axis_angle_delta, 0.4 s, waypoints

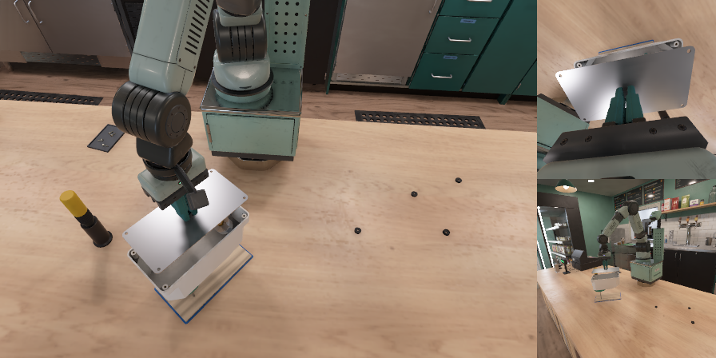R 418 -77 264, 0 0 -100, 79 -62 0, 8. Camera 726 97 756, -62 -5 -78, -8 100 1

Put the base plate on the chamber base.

position: 0.2 -0.1 -0.2; rotation: -0.27 0.61 0.74 0.4; gripper: 0.0
